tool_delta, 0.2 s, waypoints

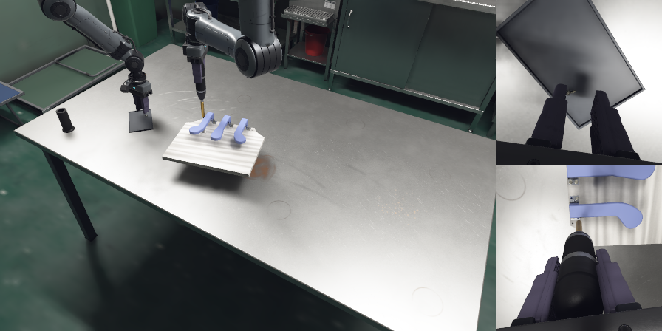R -164 622 1131, -2 100 0, -14 0 -99, 36. L -439 859 1282, -3 100 -6, -85 0 52, 28. Base. Camera 900, 1 68 74, 100 -1 0

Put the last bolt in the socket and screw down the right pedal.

R502500504500500500464 L500500500499500513500 B500500500
